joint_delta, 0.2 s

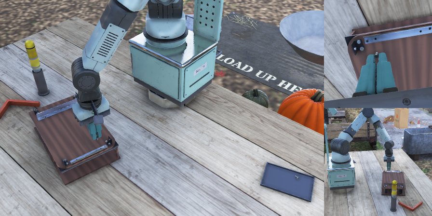R joints -40 49 -37 116 53 32 70, 422 50 120, 1 -2 -100, 97 -23 2, 6. Camera 835 708 871, -56 -51 -66, -67 75 -1

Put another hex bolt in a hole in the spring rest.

R508503501490502519510494
